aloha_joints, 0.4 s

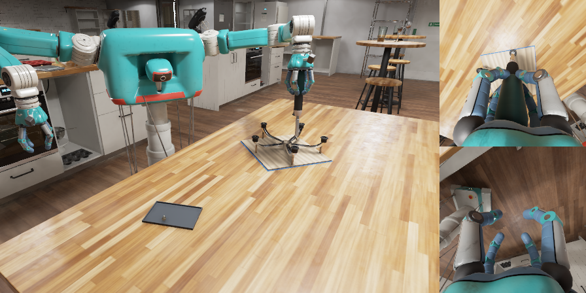R joints 51 99 -65 119 -88 70 -18, 347 -460 150, 0 -1 -100, -63 -78 1, 50, tips 0 -31 123, 31 0 123, 0 32 123, -31 0 123. L joints 80 67 -64 76 -87 88 -37, 571 383 285, 17 -5 -98, 43 -89 12, 24, tips 0 16 123, 15 0 122, 0 -22 122, -22 0 122. Torso joints 443. Base. Camera 1336 -286 512, -83 39 -41, 43 90 0
[1.404, 1.170, -1.111, 1.332, -1.526, 1.537, -0.641, 0.19, 0.000, 0.016, 0.123, 0.015, 0.000, 0.122, 0.000, -0.022, 0.122, -0.022, 0.000, 0.122, 0.886, 1.730, -1.129, 2.070, -1.530, 1.216, -0.317, 0.39, 0.000, -0.031, 0.123, 0.031, 0.000, 0.123, 0.000, 0.032, 0.123, -0.031, 0.000, 0.123, 0.443, 0.000, 0.000, 0.000]

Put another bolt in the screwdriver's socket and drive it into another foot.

[1.396, 1.170, -1.112, 1.340, -1.529, 1.530, -0.636, 0.07, -0.001, 0.001, 0.114, -0.007, -0.009, 0.108, -0.005, 0.011, 0.099, 0.010, -0.008, 0.101, 0.885, 1.730, -1.129, 2.071, -1.530, 1.215, -0.317, 0.39, 0.000, -0.032, 0.123, 0.031, 0.000, 0.123, 0.000, 0.032, 0.123, -0.032, 0.000, 0.123, 0.443, 0.000, 0.000, 0.000]
